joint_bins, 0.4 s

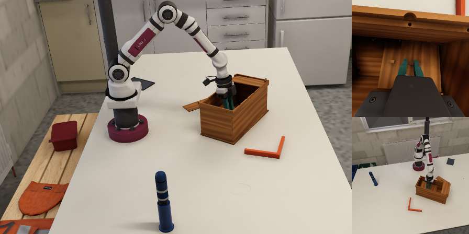R joints -4 38 106 -21 32 40, 434 8 57, 15 -9 -98, -55 -84 -1, 17. Camera 363 -1603 975, -8 87 -49, 100 5 -8

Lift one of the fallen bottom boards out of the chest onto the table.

129 129 125 133 132 121 26
